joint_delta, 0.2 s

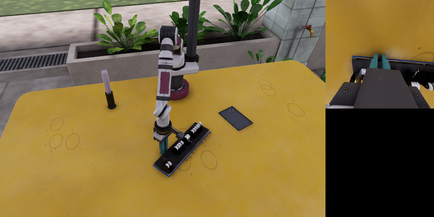R joints 18 50 93 -11 43 110, 418 -137 12, 0 0 -100, -65 76 0, 11. Camera 1053 -237 860, -73 11 -68, 18 98 -2

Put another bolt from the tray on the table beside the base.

R500501499501500499501
